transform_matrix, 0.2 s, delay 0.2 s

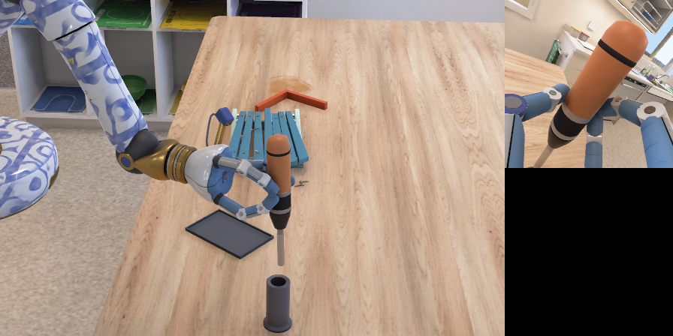R 682 -280 263, 92 -40 -2, -40 -92 0, 25, tips 0 -31 147, 7 13 140, -8 13 141. Base. Camera 732 -1375 903, -7 87 -48, 100 8 0
matrix: 0.014 -0.398 0.917 0.682 -0.005 -0.917 -0.398 -0.280 1.000 0.001 -0.015 0.263; gripper: 0.025; thumb: 0.000 -0.031 0.147; index: 0.007 0.013 0.140; middle: -0.008 0.013 0.141
base: 0.000 0.000 0.000

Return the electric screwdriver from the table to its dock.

matrix: 0.039 -0.398 0.917 0.682 0.000 -0.917 -0.398 -0.280 0.999 0.015 -0.036 0.253; gripper: 0.010; thumb: 0.000 -0.005 0.135; index: 0.000 -0.003 0.133; middle: 0.002 -0.002 0.132
